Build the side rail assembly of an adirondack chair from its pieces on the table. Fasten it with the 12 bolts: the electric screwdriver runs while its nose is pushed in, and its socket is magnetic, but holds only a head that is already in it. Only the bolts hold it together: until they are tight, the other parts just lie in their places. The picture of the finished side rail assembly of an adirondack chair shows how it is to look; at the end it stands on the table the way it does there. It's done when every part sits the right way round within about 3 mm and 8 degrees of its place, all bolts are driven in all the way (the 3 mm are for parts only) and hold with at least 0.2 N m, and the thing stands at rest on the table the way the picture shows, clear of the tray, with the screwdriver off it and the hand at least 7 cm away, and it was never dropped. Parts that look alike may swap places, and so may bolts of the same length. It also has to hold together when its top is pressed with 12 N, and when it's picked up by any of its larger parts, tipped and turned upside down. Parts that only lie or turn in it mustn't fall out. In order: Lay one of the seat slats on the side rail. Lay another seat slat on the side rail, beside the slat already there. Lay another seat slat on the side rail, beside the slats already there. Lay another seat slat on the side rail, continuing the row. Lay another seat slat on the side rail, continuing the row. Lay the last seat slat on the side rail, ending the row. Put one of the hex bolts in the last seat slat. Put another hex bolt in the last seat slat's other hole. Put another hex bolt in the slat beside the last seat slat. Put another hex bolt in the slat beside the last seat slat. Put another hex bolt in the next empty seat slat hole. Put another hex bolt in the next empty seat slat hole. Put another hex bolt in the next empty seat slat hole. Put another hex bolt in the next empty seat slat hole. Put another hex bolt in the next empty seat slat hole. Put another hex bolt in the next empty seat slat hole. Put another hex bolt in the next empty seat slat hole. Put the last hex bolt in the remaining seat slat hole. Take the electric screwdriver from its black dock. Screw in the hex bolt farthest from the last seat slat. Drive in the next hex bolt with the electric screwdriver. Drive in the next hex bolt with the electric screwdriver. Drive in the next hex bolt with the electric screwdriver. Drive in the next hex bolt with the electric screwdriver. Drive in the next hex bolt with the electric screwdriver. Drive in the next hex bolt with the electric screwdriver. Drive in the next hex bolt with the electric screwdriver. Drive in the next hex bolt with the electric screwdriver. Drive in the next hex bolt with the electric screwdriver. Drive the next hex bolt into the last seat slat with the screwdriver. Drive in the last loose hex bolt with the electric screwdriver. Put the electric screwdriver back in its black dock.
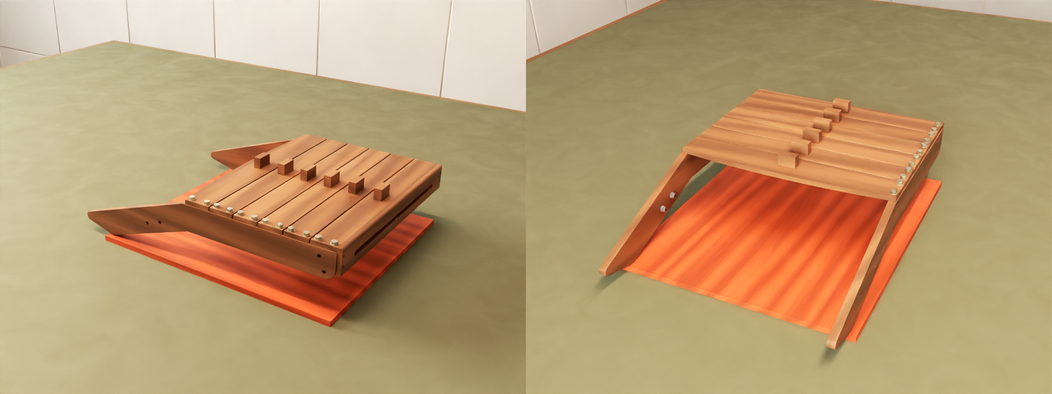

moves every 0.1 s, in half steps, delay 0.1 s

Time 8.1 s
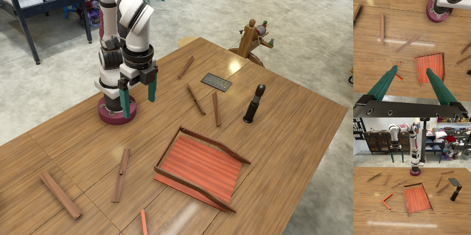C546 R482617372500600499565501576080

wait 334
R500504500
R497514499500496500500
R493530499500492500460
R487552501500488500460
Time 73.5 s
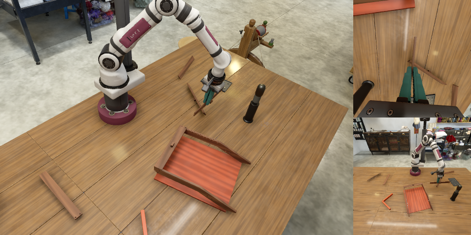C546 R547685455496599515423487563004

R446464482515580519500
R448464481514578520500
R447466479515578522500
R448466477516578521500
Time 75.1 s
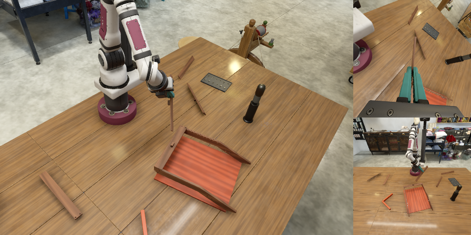C546 R504659433533580550594473482004

R467518459530574520500
R471524457530574520500
R473528456531574519500
R473528453533574518500
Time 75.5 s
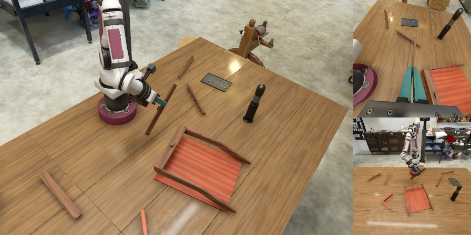C546 R497662425549575545572495430004

R475528452535572517500
R477528451534572515500
R480526456530566513500
R485520465524552510500
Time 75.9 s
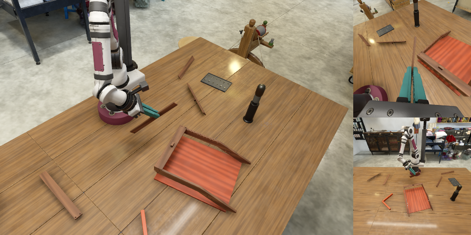C546 R492668415562571534525523406004

R488516470520540507500
R490514474519536505500
R490514474518536504500
R490514474518538504500
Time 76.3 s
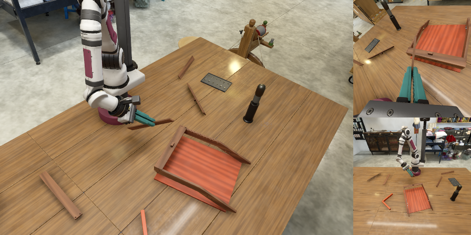C546 R490671408568569524492540409004

R491514473518536504500
R491514473518536504500
R491512475517532502500
R495508482513524502500
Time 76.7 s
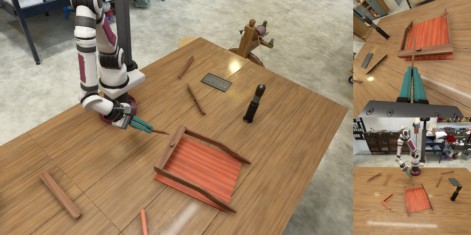C546 R488674403572568516470551419004

R496508484510520501500
R495508487510518501500
R495506487510518501500
R497506486510518501500
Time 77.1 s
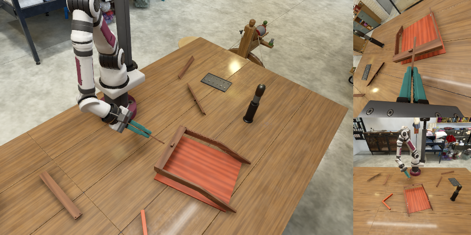C546 R487676399574567509455558433004

R497506486509518500500
R495506487509518500500
R495508487509518500500
R497510486509518500500
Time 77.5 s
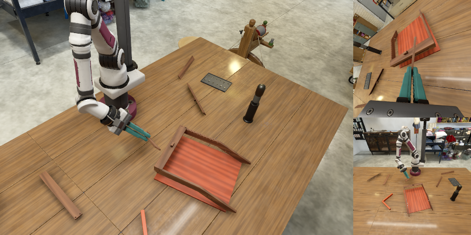C546 R486677396575567504446563444004

R497510486510518501500
R497508486510518501500
R497508486509518500500
R495508487509518500500
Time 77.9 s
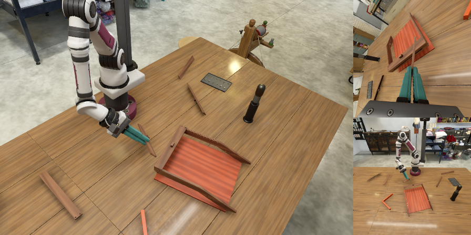C546 R485679393575567499440566455004

R497506490507514501500
R500504496
hold
hold
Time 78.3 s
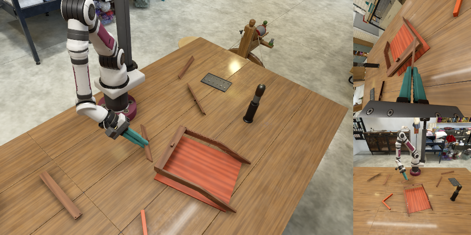C546 R485681391574567495436569466004

hold
R499500498502502499500
R498504492503510498500
R496514481511522499500
R492534465523544496500
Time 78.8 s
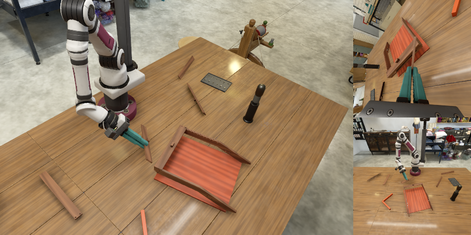C546 R485681390575566493435570469004

R489550453531558494500
R488558454531558494500
R488558463524548498500
R492550474515532498500
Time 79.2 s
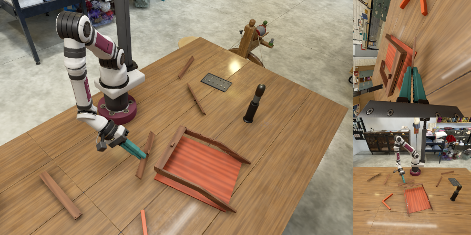C546 R483691381573566480435575508004

R495540487509518500500
R497528495
R499518498
R500510500
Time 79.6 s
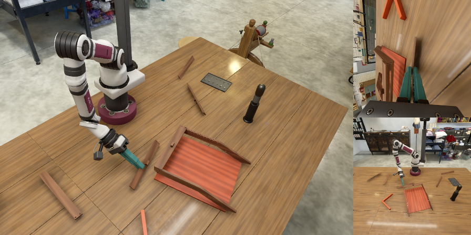C546 R482700378570567474438575524004

hold
hold
R500500500
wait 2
R500500500500500500514
R500500500500500500506
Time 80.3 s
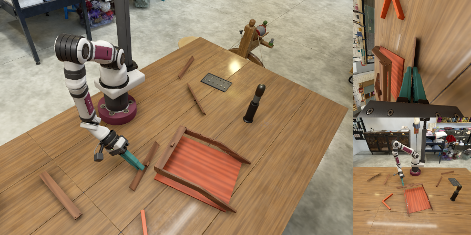C546 R482701378570567474437574524004

hold
hold
hold
hold
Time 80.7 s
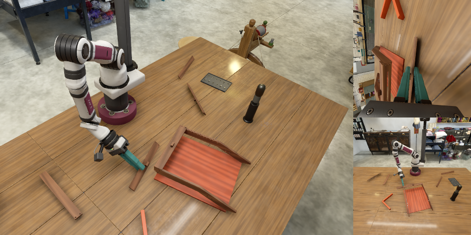C546 R482701378570567474437574524010

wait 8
R497500502
R490500503
R485498506
R480494509
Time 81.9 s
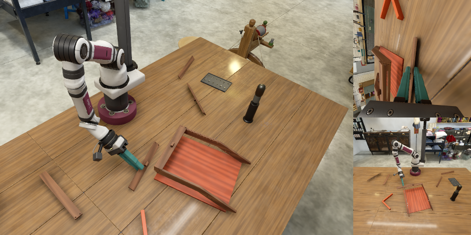C546 R480701378570567474438574524010

R477486508498498501500
R482480508498490505500
R489476509495480512500
R497478506492466518524
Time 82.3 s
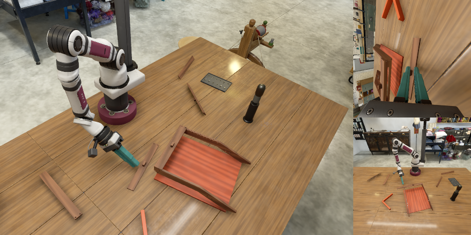C546 R477698380569568476436574521010

R506484506488452527500
R509490504485442534500
R514494504484436537500
R515498506484434537500
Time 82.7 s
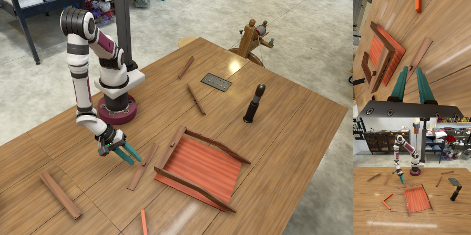C546 R477694381558581494419557485031

R515498506484434537500
R515498506485434538500
R515498506484434537500
R515500506484436537500
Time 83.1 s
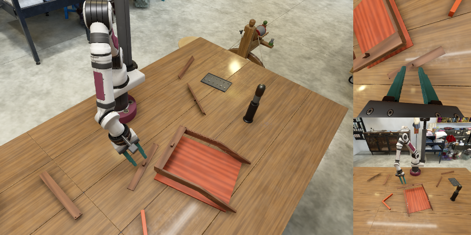C546 R481694383532595506426529439034

R515500506485438534500
R512504505487446530500
R507508505489458525500
R504510502493470516500
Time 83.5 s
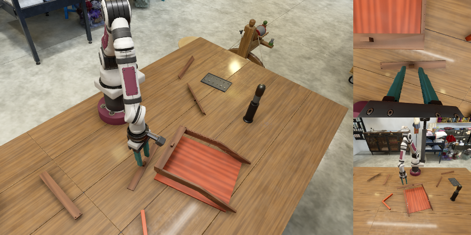C546 R484695384506600503455506411034

R503510501496484509500
R503508501498494504500
R500504500
hold
